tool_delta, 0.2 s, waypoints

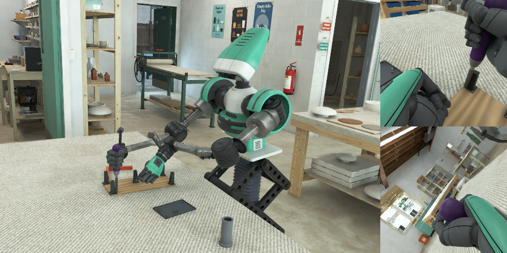R -239 494 1354, 69 -12 -71, -72 -9 -68, 0, tips 35 62 103, 20 35 71, 5 36 68, -9 32 63, -22 31 60. L -200 632 1446, -64 77 2, 3 0 100, 0, tips 21 -44 81, 17 -47 124, 6 -43 74, -10 -40 66, -22 -39 60. Base. Camera 686, 1 25 97, 100 -5 0

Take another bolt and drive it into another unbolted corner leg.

R500501499500500500500t499503499i501510483m500509489r499511491l500511489 L500500500t500500500i500498501m500500500r500500500
